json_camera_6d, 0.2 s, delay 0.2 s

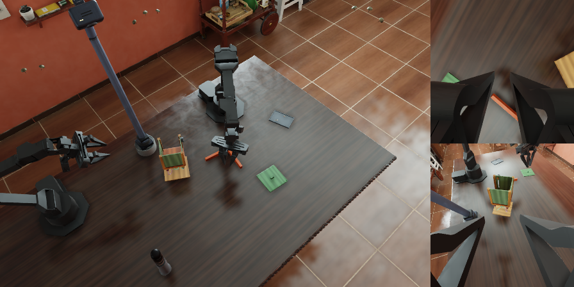R -421 27 1210, 73 8 68, 42 73 -53, 50. L 54 81 1344, -4 79 61, -92 -26 28, 22. Camera 1317, -3 -57 -82
{"right": {"position": [-0.421, 0.027, 1.210], "rotation": [0.542, -0.677, -0.498, 0.423, 0.731, -0.535], "gripper": 0.050}, "left": {"position": [0.054, 0.081, 1.344], "rotation": [-0.380, 0.550, -0.744, -0.924, -0.264, 0.277], "gripper": 0.022}}

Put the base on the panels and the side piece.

{"right": {"position": [-0.421, 0.027, 1.210], "rotation": [0.543, -0.677, -0.497, 0.424, 0.731, -0.534], "gripper": 0.051}, "left": {"position": [0.138, 0.107, 1.380], "rotation": [-0.515, 0.495, -0.700, -0.830, -0.492, 0.263], "gripper": 0.022}}
